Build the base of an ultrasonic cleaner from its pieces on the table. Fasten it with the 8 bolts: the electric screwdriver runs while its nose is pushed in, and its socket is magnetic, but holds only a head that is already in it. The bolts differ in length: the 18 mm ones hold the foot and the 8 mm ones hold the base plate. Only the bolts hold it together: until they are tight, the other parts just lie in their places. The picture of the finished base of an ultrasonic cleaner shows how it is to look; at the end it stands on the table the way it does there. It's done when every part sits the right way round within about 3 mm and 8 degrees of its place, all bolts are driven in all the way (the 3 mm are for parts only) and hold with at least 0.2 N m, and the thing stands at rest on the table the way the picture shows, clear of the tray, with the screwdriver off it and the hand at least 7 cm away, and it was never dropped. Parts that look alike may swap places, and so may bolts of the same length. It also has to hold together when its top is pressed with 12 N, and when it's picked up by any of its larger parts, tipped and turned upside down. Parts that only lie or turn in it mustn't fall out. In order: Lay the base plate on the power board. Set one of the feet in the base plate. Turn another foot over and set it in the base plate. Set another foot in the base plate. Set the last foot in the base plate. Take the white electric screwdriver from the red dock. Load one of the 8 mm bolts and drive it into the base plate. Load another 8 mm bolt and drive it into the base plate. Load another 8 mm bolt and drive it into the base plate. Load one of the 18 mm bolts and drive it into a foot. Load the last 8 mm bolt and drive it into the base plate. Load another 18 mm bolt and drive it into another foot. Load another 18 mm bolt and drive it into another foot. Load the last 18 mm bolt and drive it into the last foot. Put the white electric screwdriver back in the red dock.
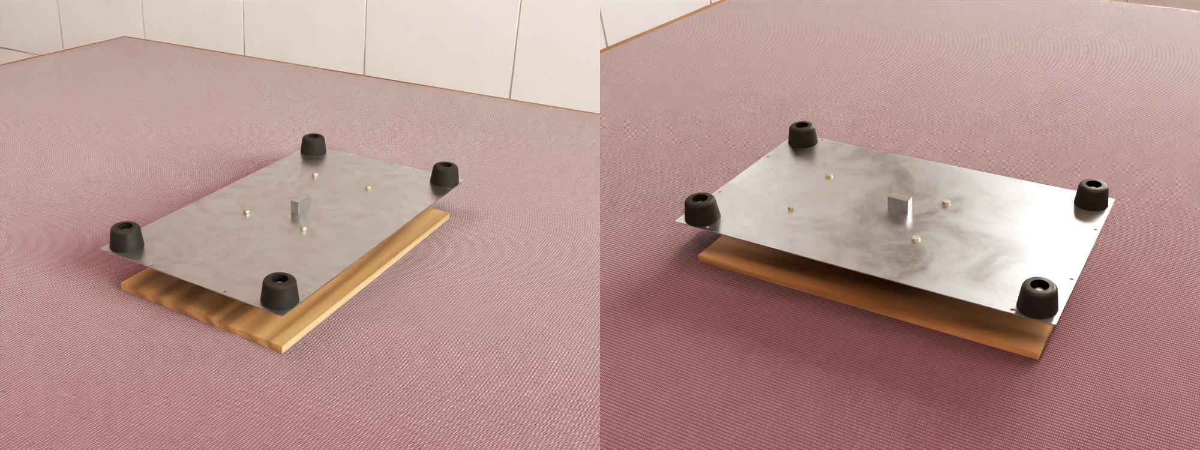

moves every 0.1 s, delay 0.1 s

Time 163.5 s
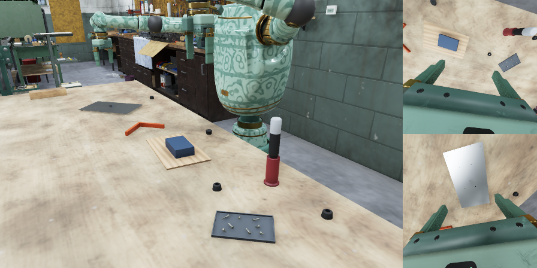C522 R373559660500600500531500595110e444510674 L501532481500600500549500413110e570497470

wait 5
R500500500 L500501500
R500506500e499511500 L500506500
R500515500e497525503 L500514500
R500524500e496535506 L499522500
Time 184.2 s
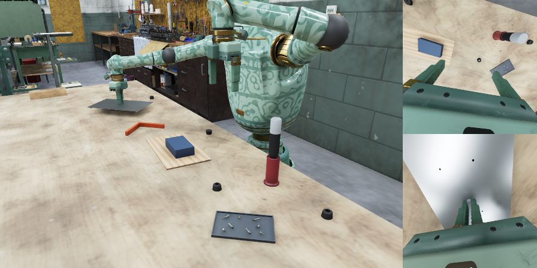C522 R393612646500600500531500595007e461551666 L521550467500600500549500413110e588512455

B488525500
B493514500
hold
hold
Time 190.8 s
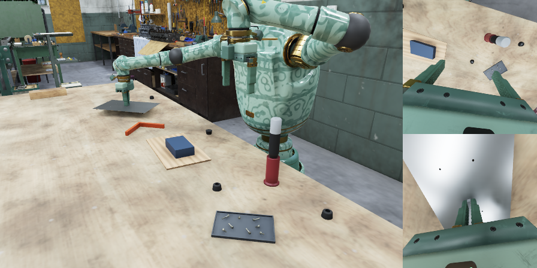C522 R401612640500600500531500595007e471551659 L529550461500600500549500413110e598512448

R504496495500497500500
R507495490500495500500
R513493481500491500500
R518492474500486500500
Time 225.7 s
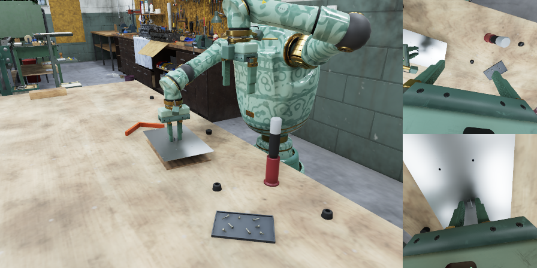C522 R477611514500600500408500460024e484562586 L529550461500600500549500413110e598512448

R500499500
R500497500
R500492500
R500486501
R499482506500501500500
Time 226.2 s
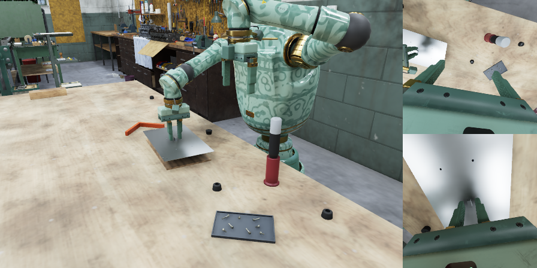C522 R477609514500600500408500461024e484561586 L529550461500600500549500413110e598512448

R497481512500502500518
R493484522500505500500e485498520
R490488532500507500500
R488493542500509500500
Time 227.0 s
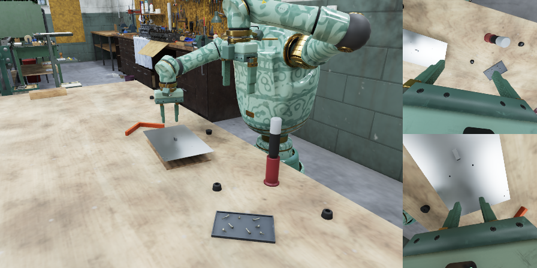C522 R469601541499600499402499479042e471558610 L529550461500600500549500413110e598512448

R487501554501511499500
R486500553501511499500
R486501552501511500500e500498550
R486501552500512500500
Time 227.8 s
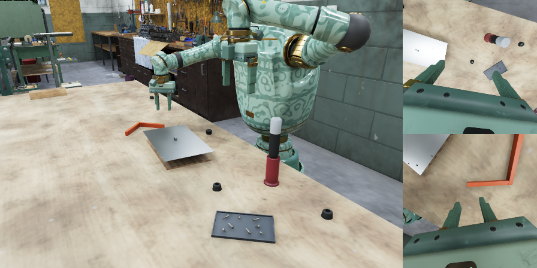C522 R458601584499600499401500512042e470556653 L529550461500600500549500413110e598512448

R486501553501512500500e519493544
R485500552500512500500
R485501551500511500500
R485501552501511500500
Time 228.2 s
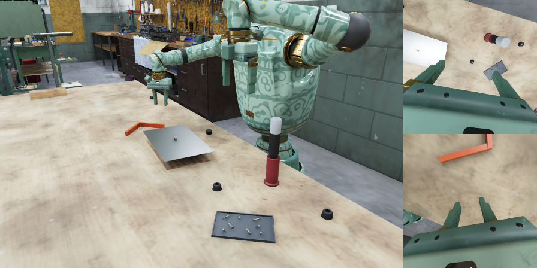C522 R452602606499600499404499529042e478552671 L529550461500600500549500413110e598512448

R485501553501511500500
R485501552500511500500
R485502552500511500500
R485501551500511500500
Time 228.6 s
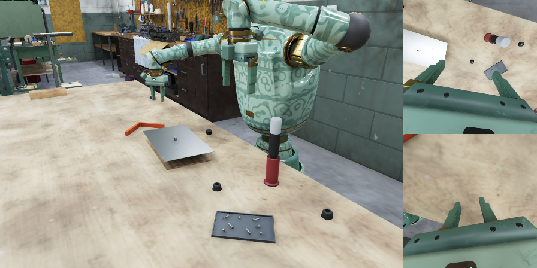C522 R446602628499600499410500544042e488545685 L529550461500600500549500413110e598512448

R485500550500512500500
R485499551500512500500
R485499552500511500500
R486499552500511500500
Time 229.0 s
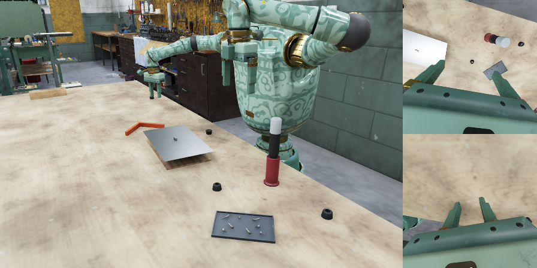C522 R439603650500600499419500558042e495537693 L529550461500600500549500413110e598512448

R486500552501511500500
R486500552501511501500
R487499552501511501500
R486499552500511500500
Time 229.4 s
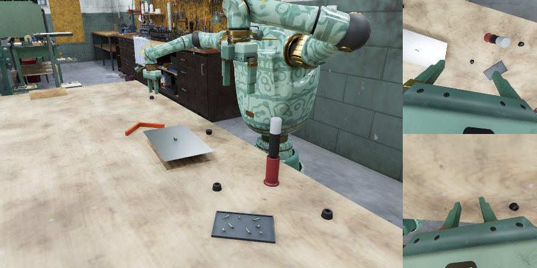C522 R434603672499600500429500571042e500532696 L529550461500600500549500413110e598512448

R485500552500511500500
R485501552501512500500
R485501550501511501500
R486503544501510501500
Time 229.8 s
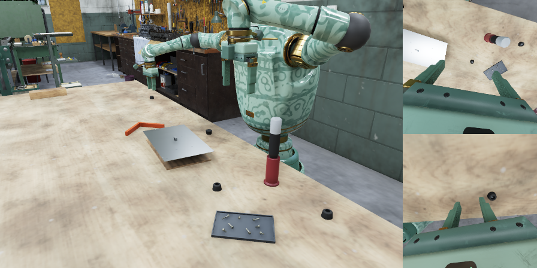C522 R428603694500600500442500581042e499533696 L529550461500600500549500413110e598512448

R488507537501508501500
R493512526501506500500
R496514516500504500500
R498513508
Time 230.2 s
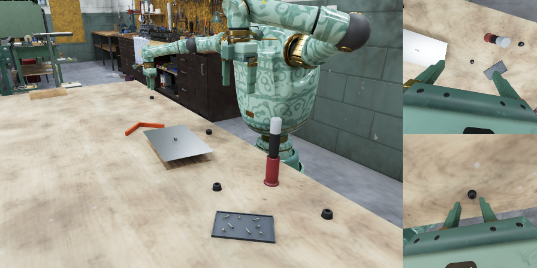C522 R424606708499600500451500587042e494539692 L529550461500600500549500413110e598512448

R499509502
R500505500
hold
hold
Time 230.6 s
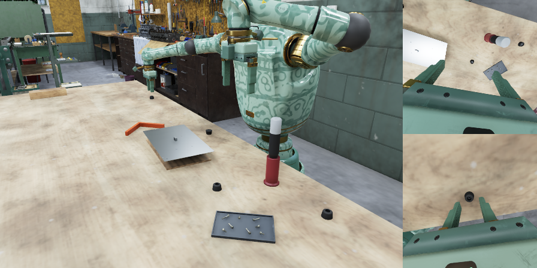C522 R423610709499600500452500588042e492542690 L529550461500600500549500413110e598512448

hold
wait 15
R501501500
R501504500
R501508500
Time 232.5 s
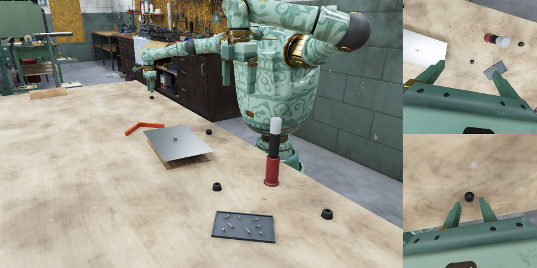C522 R423610709499600500452500588042e492542690 L529550461500600500549500413110e598512448

R501512500
R502515500
R502515500
R501514501
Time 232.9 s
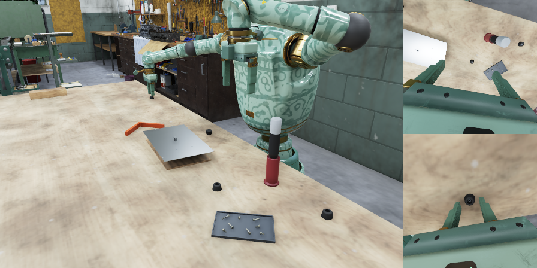C522 R424616709499600500452500588042e492544689 L529550461500600500549500413110e598512448

R500511500
R500508500
R501505500
hold
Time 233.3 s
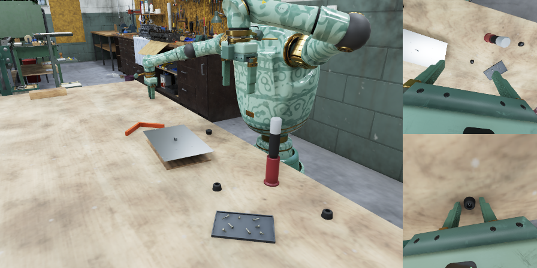C522 R424620709499600500452500588042e491547688 L529550461500600500549500413110e598512448

hold
R500500500500500500479
hold
hold
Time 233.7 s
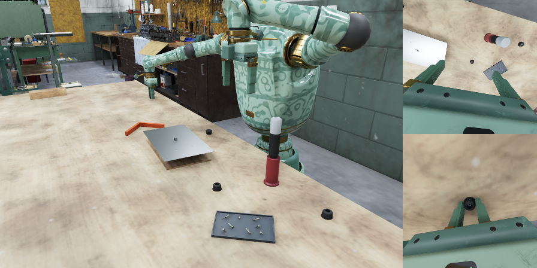C522 R424621709499600500452500588026e491547688 L529550461500600500549500413110e598512448

hold
R500499500500500500495
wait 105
L500500500500500500460
R500497500 L500502504500500500460
R500493500 L499505510500500500460
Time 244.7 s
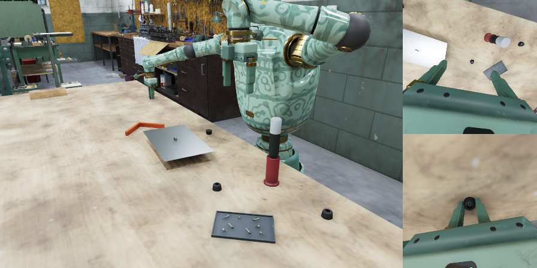C522 R424621709499600500452500588026e491547688 L529550461500600500549500413086e598512448

R501488495 L496510519500500500471
R502485489 L494515528
R504484478 L493520536
R505486467500500500500 L492523542
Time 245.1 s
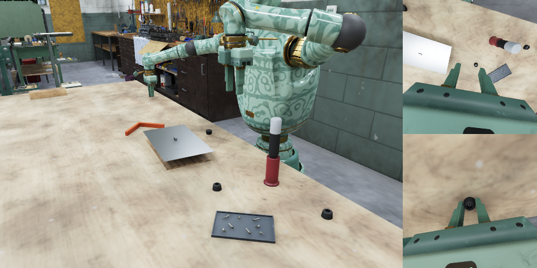C522 R424616706499600500452499588026e492544690 L527555470500600500549500413042e595512448

R506489458 L491525544
R507493452 L490526545
R508494447 L490527545
R508495444 L491526545
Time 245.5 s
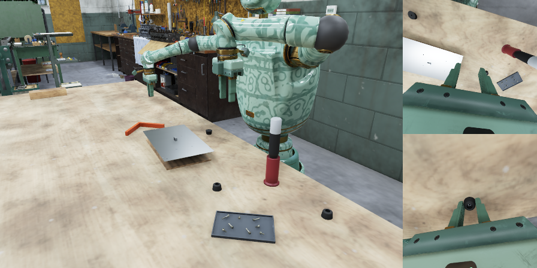C522 R427612687499600501452499588026e496538694 L523566489500600499549499413042e585512449

R508495444 L491525545
R508497444 L491525545
R508497444 L490526545
R508496446e488510489 L489526544
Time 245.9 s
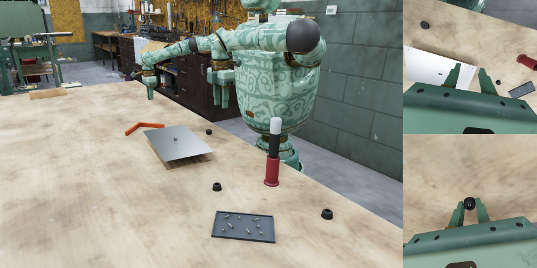C522 R430610664499600501452499588026e495539693 L519577508500600499549499413042e569514454

R508496446 L489525544
R507495446 L490525544
R508496447 L491525545e460516527
R508496447 L490525546
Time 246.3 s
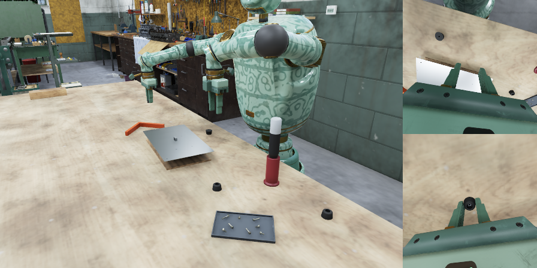C522 R432608641499600500452499588026e490544687 L515588526500600499549499413042e551517463

R508496447 L490525545
R508495446e480510472 L491524543
R508495447 L492525538
R508495447 L492525532
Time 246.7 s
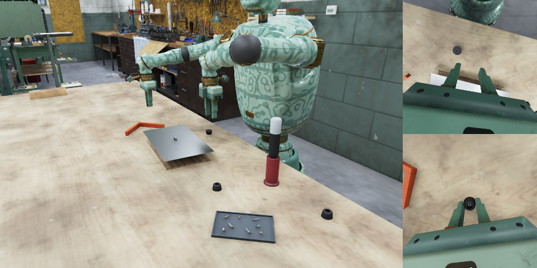C522 R435607619499600500452499588026e482550677 L512599544500600499549499413042e536524477

R508496446 L493524524
R508495445 L495521515
R508495445 L498516507e497516506
R508495445 L500511502
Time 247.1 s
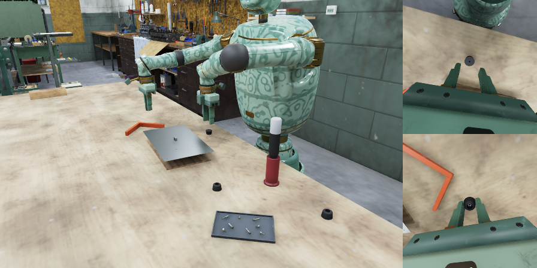C522 R438605596500600500452499588026e473554662 L509608553500600499549499413042e529531487

R508495445499501500500 L500505500
R508495446
R508494447
R507494447
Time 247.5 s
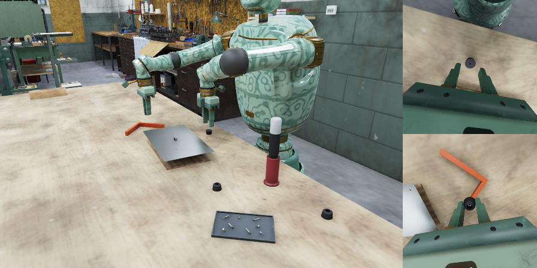C522 R441603573500600500453500588026e468555643 L509611554500600499549500413042e529534488

R507495446e500500448
R507495446
R507497450
R506501457
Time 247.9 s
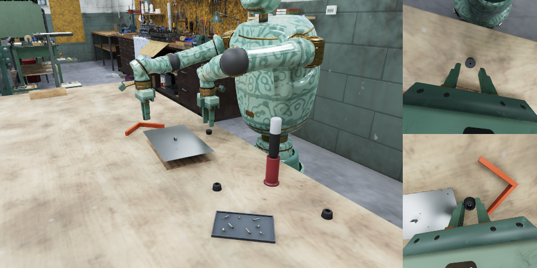C522 R443602550500600500453500588026e467554621 L509610553500600499549500413042e529534488

R505507468
R503511479
R502513490
R501511498
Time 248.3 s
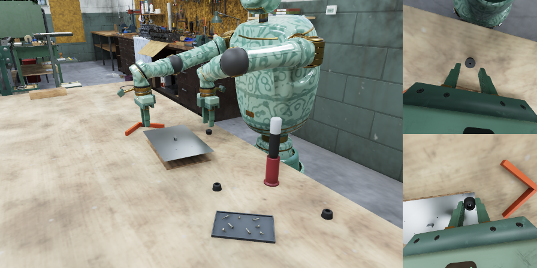C522 R445605538500600500453500588026e470554606 L509610553500600499549500413042e530534488

R501508501
R500505501
hold
hold
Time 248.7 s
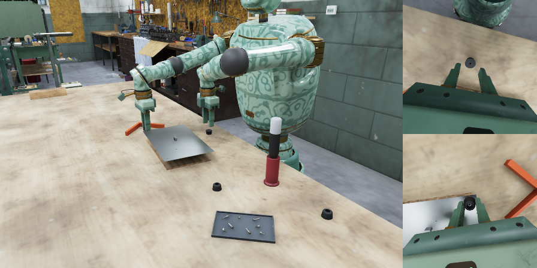C522 R445608538500600500453500588026e471556606 L509610553500600499549500413042e530534488

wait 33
R501500501 L500502500
R502501501 L501505500
R502502501 L501509501
R502502500 L502513501
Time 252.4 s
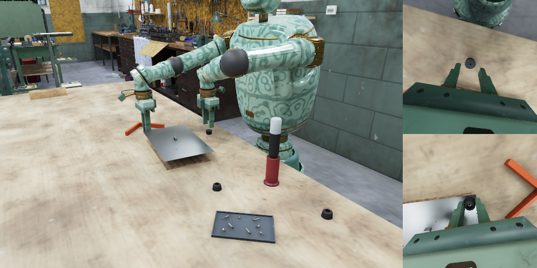C522 R445609538500600500453500588026e471556606 L509612553500600499549500413042e530535488

R501503500 L502514500
R501503500 L502513500
L501510500
R501501501 L501508500
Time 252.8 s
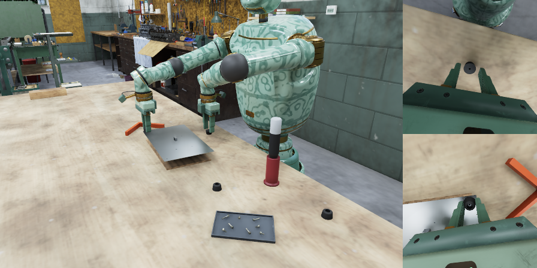C522 R446610538500600500453500588026e471557606 L510618553500600499549500413042e530539488

R500500501
R500500500 L500502500
hold
hold
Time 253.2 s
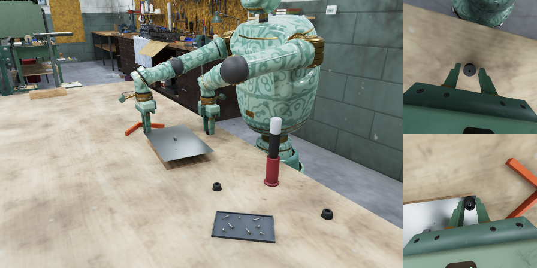C522 R445610538500600500453500588026e471557606 L510620553500600499549500413042e530541488

L501499500500500500479
hold
hold
hold
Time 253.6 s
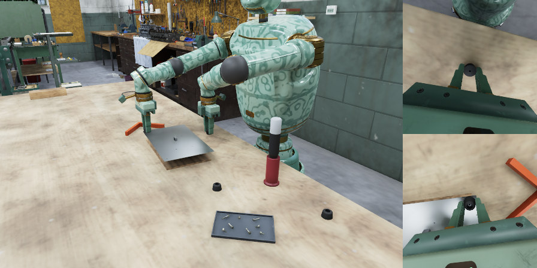C522 R445610538500600500453500588026e471557606 L510619553500600499549500413027e530541488

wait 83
R501499500501500500514 L501497501
R501499500501500500512 L501493501
R500499500500500500500 L500486500502498501500
L500478500505495502500
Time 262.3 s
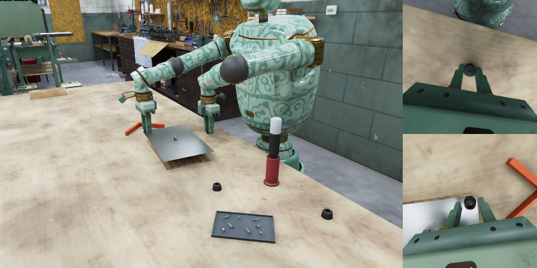C522 R446610538500600501453499588039e471557606 L510618553500600500549500413027e530540488

R500499501 L500470500510489504500
R501498500 L499464500516483506500
R501494500 L498461499523477506500e531501457
R501489500 L497462499528473506500
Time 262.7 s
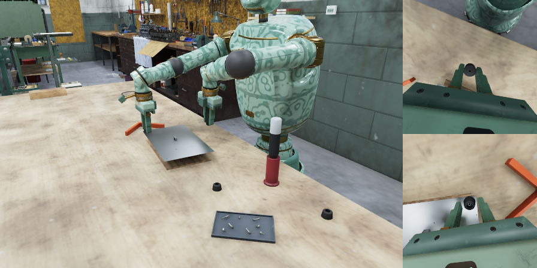C522 R445610538500600500453500588038e471557606 L510607553493599513561514422027e535535479

R504485501497500499500 L497464498532472505500
R509480503494500497500 L498465498534472503500
R517481505489500493504 L498468498536474499500
R525485506483500490500 L498471497538476497500
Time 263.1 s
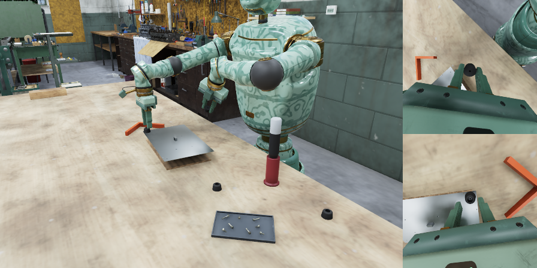C522 R447604539501600496453504588038e469555610 L508591553475584547583544465027e552541461

R531489508478500487500 L498475495539479495500
R536490510475500485500 L499478494540481493500
R538491511474500484500 L500484492541485491500
R539492512474499484500e520535549 L500493488541488490500
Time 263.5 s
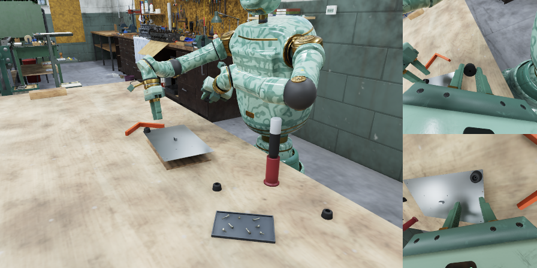C522 R459599541517593467456537582042e469562628 L508580551461553576589541517027e574553452

R539491512473499485500 L498504485539490491500
R539490511473500485500 L497514486534492492500
R538489512473500484500 L498519489526495493500
R537488513473500484500 L499518493517497496500
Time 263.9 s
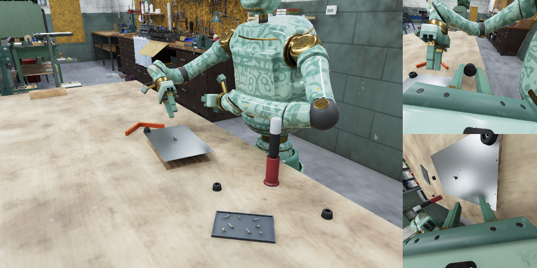C522 R475595546534569436467573560042e479576648 L507581546454514588589511545027e592571456

R537487514473500484500 L499514497510499498500
R537487515473500484500e549530527 L499508501
R534489513474500486500 L499503502501500499500
R531491509478500488500
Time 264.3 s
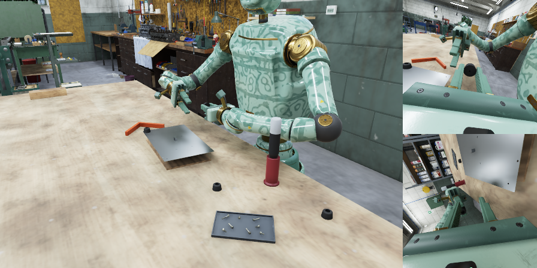C522 R491590552545531416485595528042e496588662 L507587544453501588588499547027e597581462

R526493503483500490500
R519495497489500493500 L500500500
R513497494494500497500
R507499494497500499500
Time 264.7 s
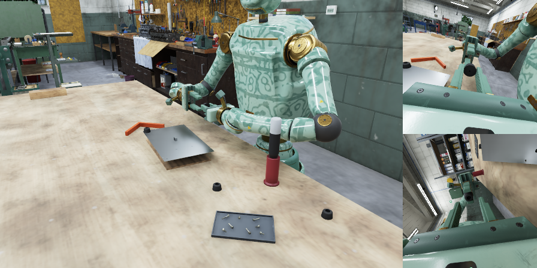C522 R501587553547503412499600503042e511596664 L507587544453501588588498547027e597581462

R504500496
R502500498
hold
hold
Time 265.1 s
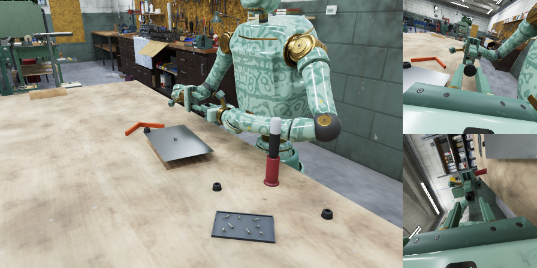C522 R503586551547500412500600500042e513598662 L507587544453501588588498547027e597581462

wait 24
R500499499
R501500496
R503500492
R505500489
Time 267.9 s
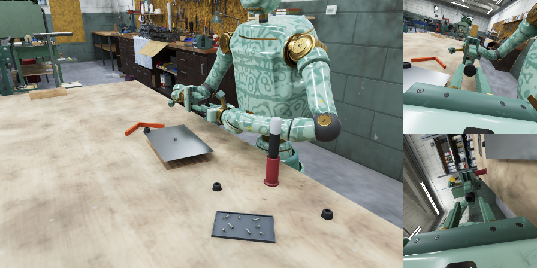C522 R504586550547501412500600500042e512598661 L507587544453501588588498547027e597581462

R506500487
R507500487
R507499489
R505499492
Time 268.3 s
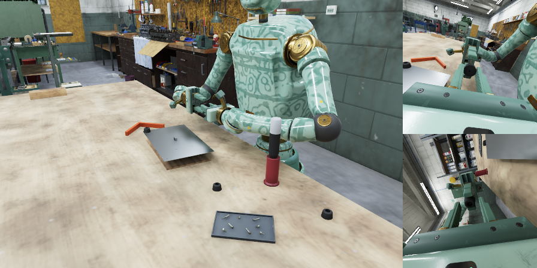C522 R506586545547500412500600500042e512600657 L507587544453501588588498547027e597581462

R504499495
R502500497
hold
R501500500
